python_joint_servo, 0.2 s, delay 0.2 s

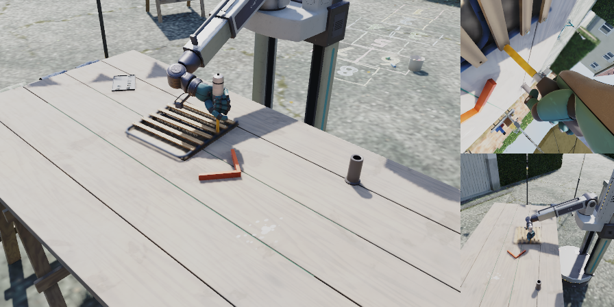R joints -9 69 165 74 -86 151, 633 309 124, 42 89 -15, -89 38 -26, 0, tips 37 66 101, 19 31 74, 6 29 74, -8 26 69, -21 27 70. Torso joints 691. Base. Camera 1573 1208 853, -61 -56 -56, -68 73 1
arm.servo_j([-0.153, 1.197, 0.165, 1.290, -1.510, 2.642])
arm.gripper.move(0.000)
arm.move_thumb(0.037, 0.066, 0.101)
arm.move_index(0.019, 0.031, 0.074)
arm.move_middle(0.006, 0.029, 0.074)
arm.move_ring(-0.008, 0.026, 0.069)
arm.move_little(-0.021, 0.027, 0.070)
torso.move(0.691)
base.move(0.000, 0.000, 0.000)

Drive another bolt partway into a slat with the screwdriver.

arm.servo_j([-0.175, 1.215, 0.158, 1.230, -1.468, 2.661])
arm.move_thumb(0.035, 0.070, 0.100)
arm.move_index(0.020, 0.031, 0.065)
arm.move_middle(0.005, 0.029, 0.073)
arm.move_ring(-0.009, 0.029, 0.052)
arm.move_little(-0.018, 0.029, 0.047)
